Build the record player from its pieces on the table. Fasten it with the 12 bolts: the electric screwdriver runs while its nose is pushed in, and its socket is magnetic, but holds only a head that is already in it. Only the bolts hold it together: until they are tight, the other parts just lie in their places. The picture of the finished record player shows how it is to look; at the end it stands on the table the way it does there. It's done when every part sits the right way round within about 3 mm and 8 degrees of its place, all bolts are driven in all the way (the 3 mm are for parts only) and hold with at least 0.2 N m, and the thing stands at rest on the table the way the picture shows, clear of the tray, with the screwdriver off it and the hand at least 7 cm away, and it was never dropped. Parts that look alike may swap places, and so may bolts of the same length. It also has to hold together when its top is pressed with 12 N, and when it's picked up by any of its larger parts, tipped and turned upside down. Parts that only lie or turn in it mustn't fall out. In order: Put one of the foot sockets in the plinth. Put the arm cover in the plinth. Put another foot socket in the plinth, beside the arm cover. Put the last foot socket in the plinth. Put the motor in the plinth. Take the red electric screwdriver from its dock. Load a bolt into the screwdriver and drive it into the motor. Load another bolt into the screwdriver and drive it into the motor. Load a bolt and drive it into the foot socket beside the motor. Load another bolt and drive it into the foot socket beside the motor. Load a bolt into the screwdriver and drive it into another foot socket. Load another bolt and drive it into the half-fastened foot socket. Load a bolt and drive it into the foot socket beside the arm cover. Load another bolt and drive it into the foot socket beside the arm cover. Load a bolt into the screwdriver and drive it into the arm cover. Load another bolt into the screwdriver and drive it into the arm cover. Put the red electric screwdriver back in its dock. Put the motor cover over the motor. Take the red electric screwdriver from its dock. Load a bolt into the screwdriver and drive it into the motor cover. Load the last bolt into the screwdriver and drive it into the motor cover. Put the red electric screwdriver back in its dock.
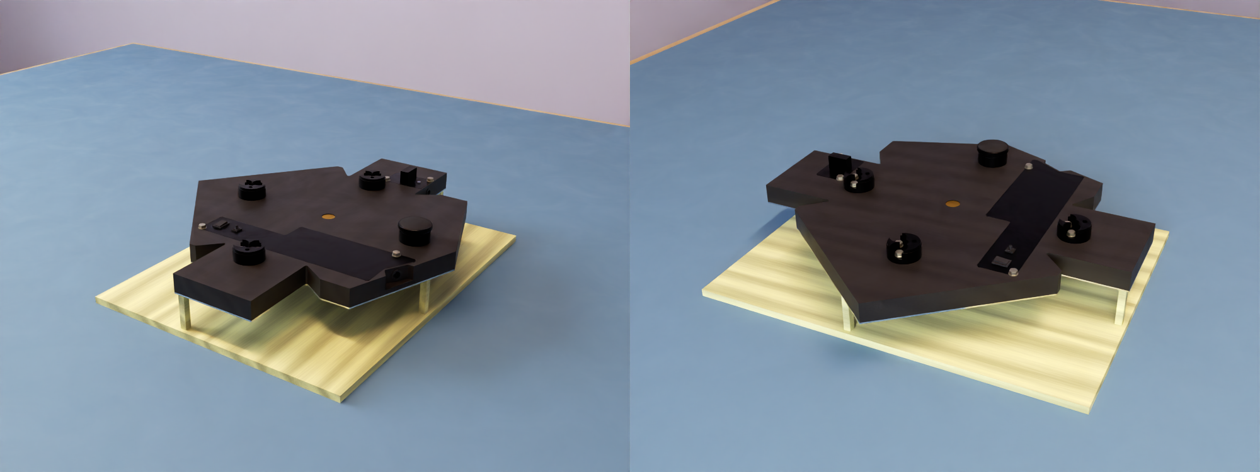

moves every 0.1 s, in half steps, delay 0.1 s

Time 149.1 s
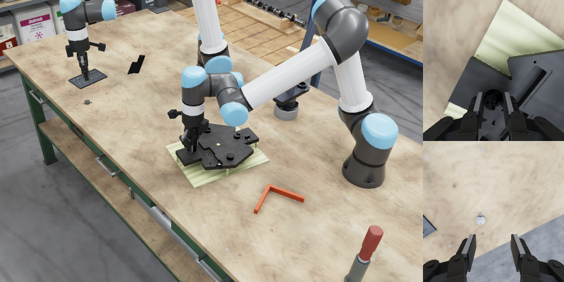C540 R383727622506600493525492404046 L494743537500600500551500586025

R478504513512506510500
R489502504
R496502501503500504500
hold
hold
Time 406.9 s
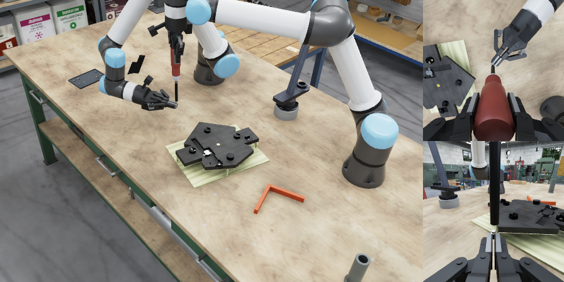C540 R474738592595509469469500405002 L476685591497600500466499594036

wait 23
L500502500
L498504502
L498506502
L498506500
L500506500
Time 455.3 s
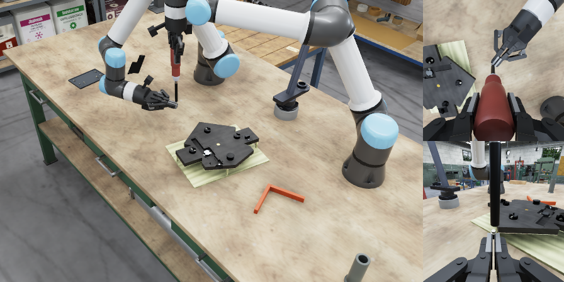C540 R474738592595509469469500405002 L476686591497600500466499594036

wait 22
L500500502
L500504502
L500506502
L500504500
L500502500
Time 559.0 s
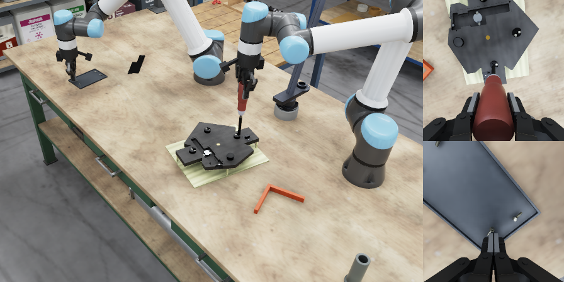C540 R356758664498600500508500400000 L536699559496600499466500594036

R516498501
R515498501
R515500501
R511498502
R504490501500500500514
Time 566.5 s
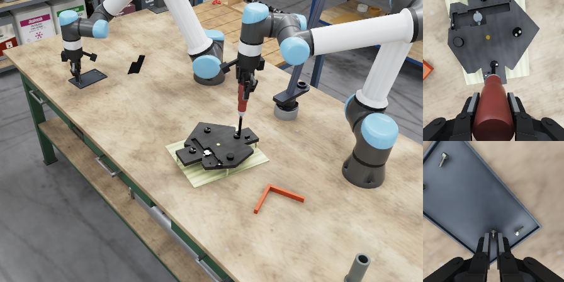C540 R360758666497600500507500400008 L537700559496600499466499594036

hold
hold
L498500500
L496500503
L497500505
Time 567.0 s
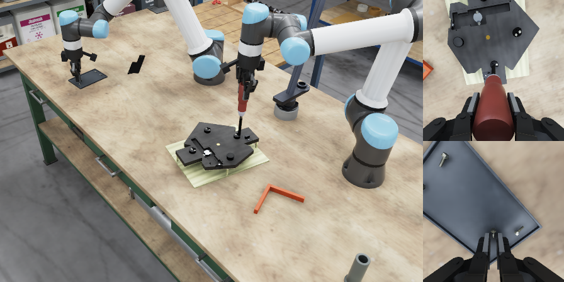C540 R360758666497600500507500400008 L537700559496600500466499594036

L499500504
hold
hold
L500500498
L502500498
hold
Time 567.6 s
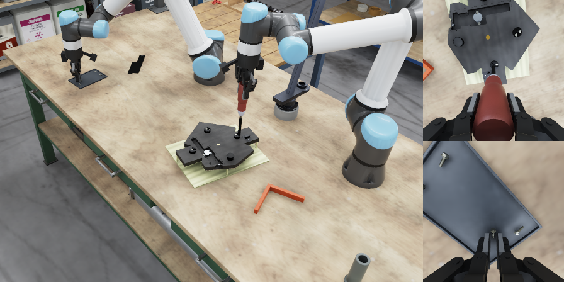C540 R360758666497600500507500400008 L536700559497600499466500594036

hold
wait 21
R500500500500500500503
R500500500500500500503
R500500500500500500503 L500502500
R500498500500500500497 L500506500
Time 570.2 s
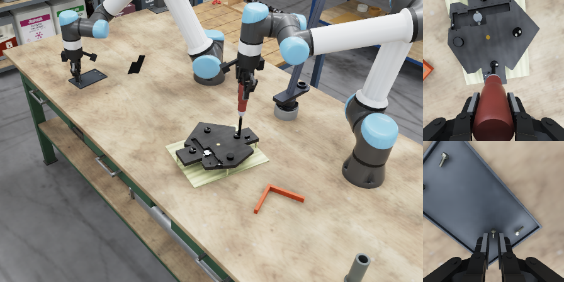C540 R360758666497600500507500400011 L536700559496600499466500594036

L500508500
R502500500 L500510500
L502510500
R502502502 L502510500
R502502502
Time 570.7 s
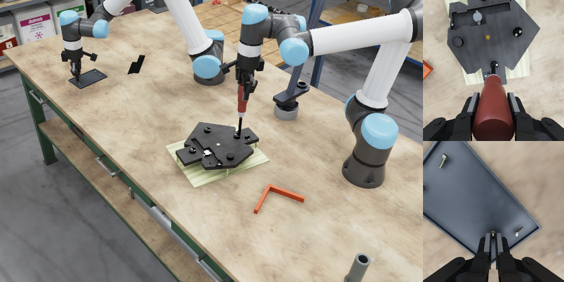C540 R361758665497600500507500400005 L536701559496600499466500594036

R502502500 L500508500
hold
L500508500
hold
hold
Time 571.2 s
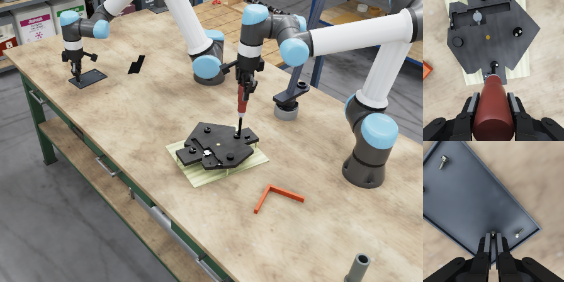C540 R361759666497600500507500400005 L536701559496600499466500594036

hold
hold
hold
hold
hold
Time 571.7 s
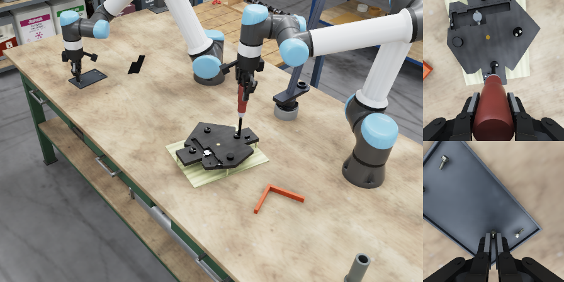C540 R361759666497600500507500400005 L536701559496600499466500594036

hold
hold
hold
R500500500500500500495
hold
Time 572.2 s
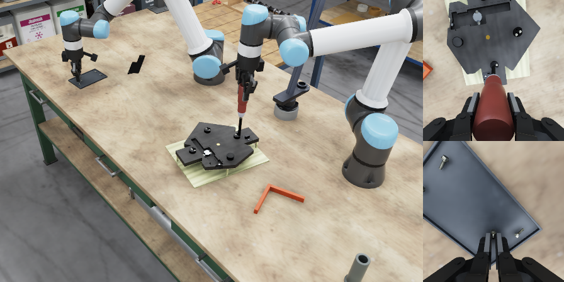C540 R361759666497600500507500400005 L536701559496600499466500594036

hold
hold
hold
L500506500
hold
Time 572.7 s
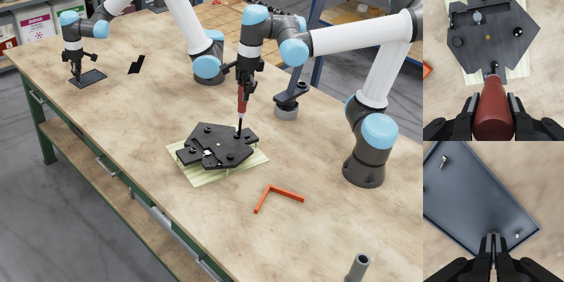C540 R361759666497600500507500400002 L536701559496600499466500594036

hold
hold
hold
hold
hold
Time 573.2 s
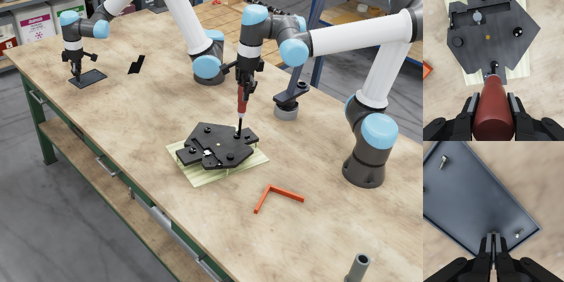C540 R361759666497600500507500400002 L536701559497600499466500594036

hold
L500506500
hold
hold
hold
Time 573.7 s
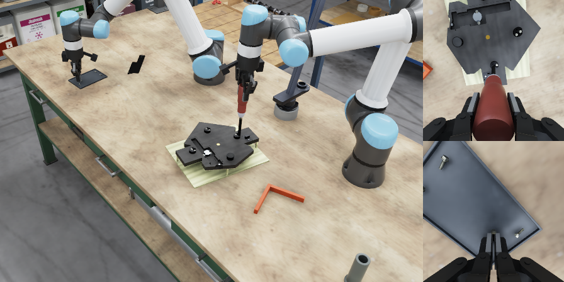C540 R361759666497600500507500400002 L536701559497600499466500594036

L502506500
hold
L500506500
L500506500
hold
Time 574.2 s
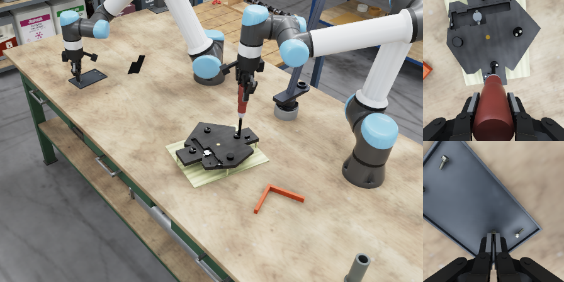C540 R361759666497600500507500400002 L536702559496600499466500594036

hold
L500506500
hold
L500508500
hold
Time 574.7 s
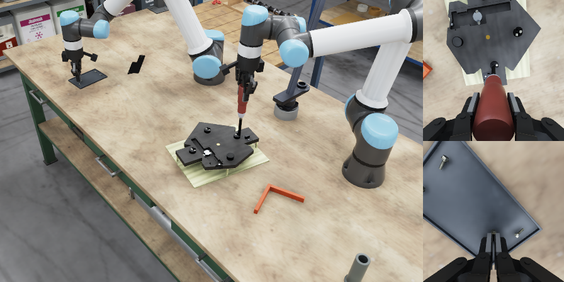C540 R361759666497600500507500400002 L536702559496600499465500594036

hold
hold
hold
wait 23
R500502500
R500504500500500500507
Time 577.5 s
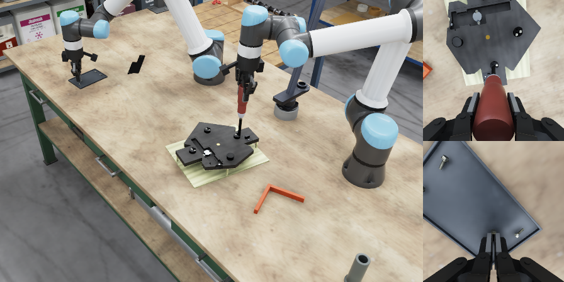C540 R361759666497600500507500400002 L536702559496600499466500594036

hold
hold
hold
hold
hold
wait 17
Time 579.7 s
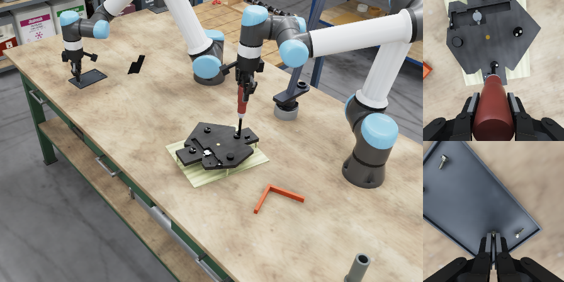C540 R361759666497600500507500400003 L536702559496600499466500594036

hold
hold
hold
hold
hold
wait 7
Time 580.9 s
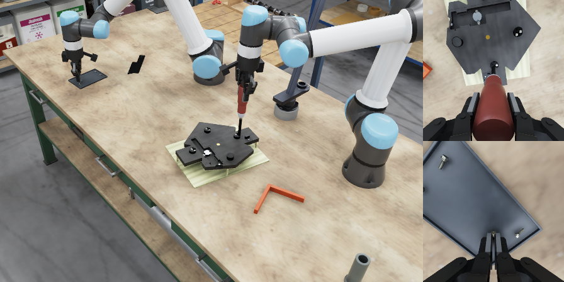C540 R361759666497600500507500400003 L536702559496600499466500594036

hold
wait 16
R500504500500500500490
hold
hold
hold
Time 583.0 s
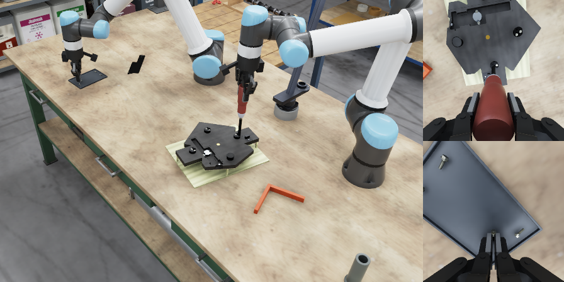C540 R361759666497600500507500400002 L536702559496600499466500594036

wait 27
R500500500 L500502500
R500494500 L500498500
R504482499 L500486500
R505470497500502498500 L500472502
R516464488500502492500 L493456506
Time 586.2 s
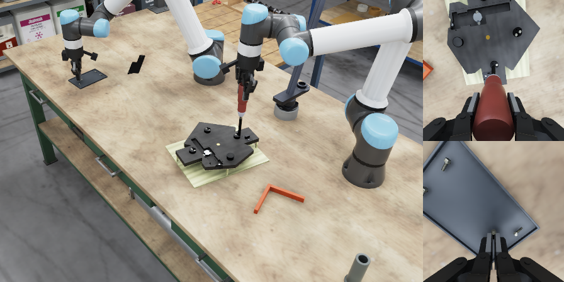C540 R361756665497600500507500400002 L536700559496600499466500594036

R532464477499502486500 L480450510
R546466468498504482500 L464450516
R559470461497504478500 L452454522
R572480454496506472500 L437464532
R583488448495506466500 L424474538
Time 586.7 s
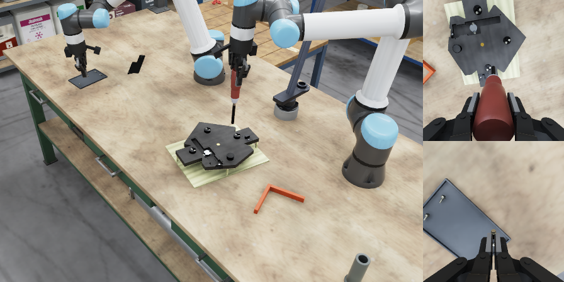C540 R373748657511599498504498400002 L528688564496600499466500594036

R587492445495506464500 L419482544
R586492443497508464500 L415486544
R589492445496508462500 L412488547
R591492446494506462500 L412490547
R591492446495506464500 L411490545
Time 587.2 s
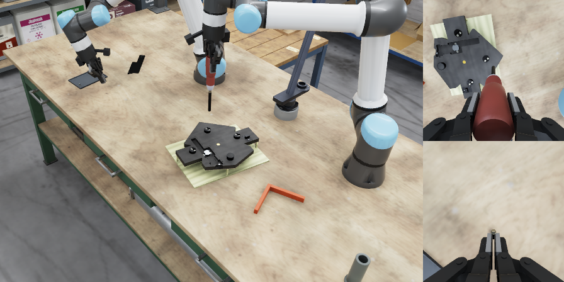C540 R396745643541591493496494400002 L505683576497600499466500594036

R588492443495508464500 L411490543
R590492442494508462500 L413492543
R592492444495508464500 L422496539
R592494442495508464500 L436504534
R588494441497508464500 L448508527
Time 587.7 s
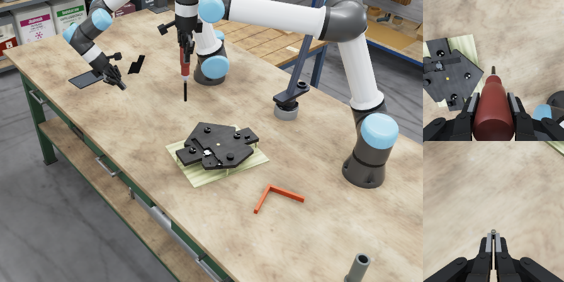C540 R421743628566574486487493401002 L483682587497600499466500594036

R586492441497508464500 L465510518
R584490444495508464500 L480510510
R588492443495508464500 L491510506
R589494445494508462500 L496508503
R588492443495508464500 L500504500
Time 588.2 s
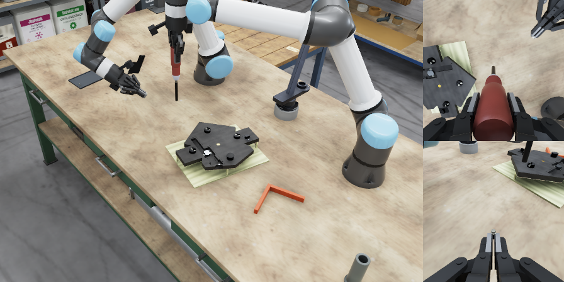C540 R444741612585549479479495402002 L476685591497600499466500594036

R586492443495508464500
R584492444495508466500 L500498500
R580494444495510468500
R570494453496508472500
R555496462497506476500
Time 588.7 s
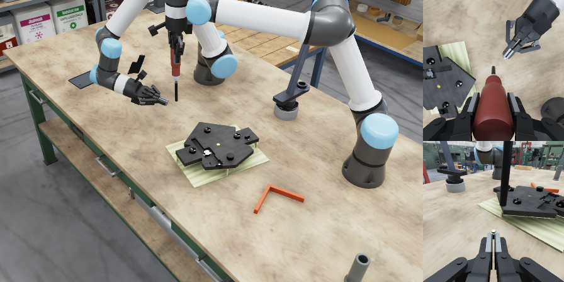C540 R466739597594521472472498404002 L476686591496600499466500594036

R537498474498506482500
R525498484498504488500
R512500491499502494500
hold
R500500500
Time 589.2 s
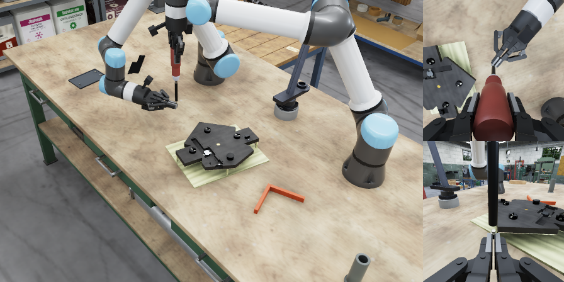C540 R474738592595510469469500405002 L476686591496600499466500594036

hold
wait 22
L500500500
L500502498
L500504498
L500504500
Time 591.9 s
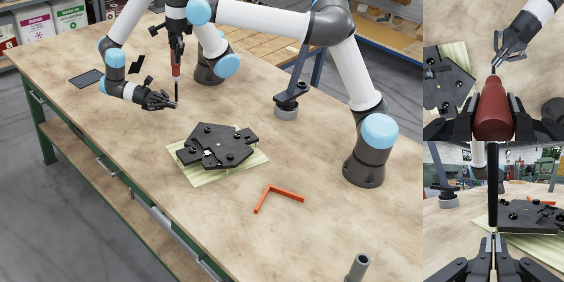C540 R474738592595510469469500405002 L476686591496600499466500594036

L500504502
L500506502
L502506500
L500504500
L500504500
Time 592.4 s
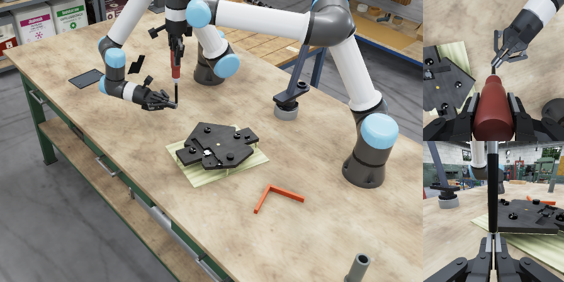C540 R474738592595510469469500405002 L476688591496600499466500594036

L500508500
L502510498
L500510498
L500510498
hold
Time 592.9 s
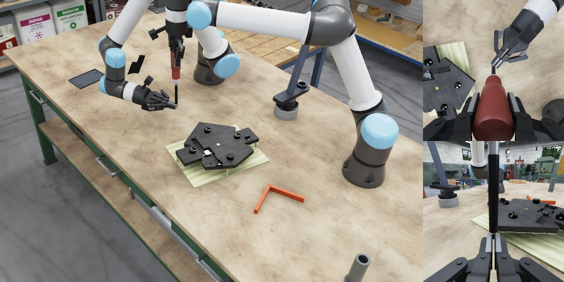C540 R474739592595510469469500405002 L476689591496600499466499594036

L500504500
L500498500
L500496500
hold
hold
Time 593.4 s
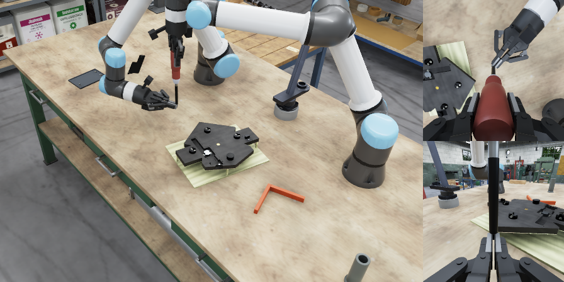C540 R474738592595510469469500405002 L476689591497600499466500594036

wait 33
R500498500500500498514
R500500500500500500509
hold
hold
hold
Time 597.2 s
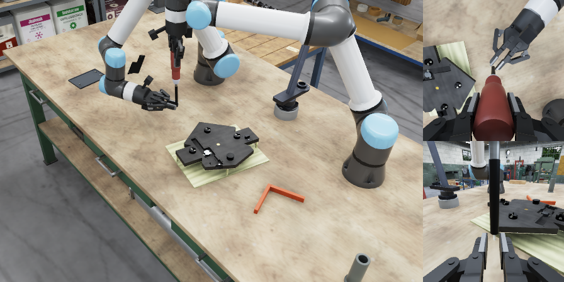C540 R474738592595510469469500405015 L476689591497600499466500594036

R496500501 L502496500
R491498504 L505494497
R481498508498498502500 L513492493
R470498512495494505500 L524492489
R455500522491486508500 L541492481
